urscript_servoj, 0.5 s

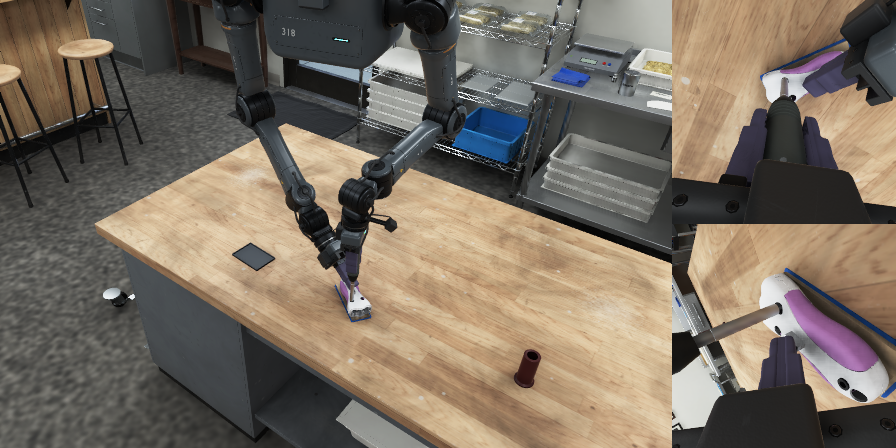R joints -8 1 -58 54 -1 5 82, 202 157 62, 37 73 -58, -27 -51 -82, 0. L joints -27 10 -18 110 2 -82 -65, 244 172 174, 0 0 -100, -100 -10 0, 32. Torso joints 695. Base. Camera 1247 514 1077, -75 -29 -59, -38 93 2
servoj([-0.1317, 0.0149, -1.0139, 0.9475, -0.0088, 0.0889, 1.4386]) # right
rq_move(255) # right
servoj([-0.4740, 0.1683, -0.3184, 1.9284, 0.0265, -1.4286, -1.1398]) # left
rq_move(169) # left
set_torso([0.695])
set_base([0.000, 0.000, 0.0000])

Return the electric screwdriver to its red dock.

servoj([-0.1305, 0.0137, -1.0138, 0.9450, -0.0089, 0.0903, 1.4386]) # right
servoj([-0.4833, 0.1680, -0.3112, 1.9764, 0.0214, -1.4672, -1.1410]) # left
rq_move(196) # left
set_base([0.000, 0.000, 0.0003])
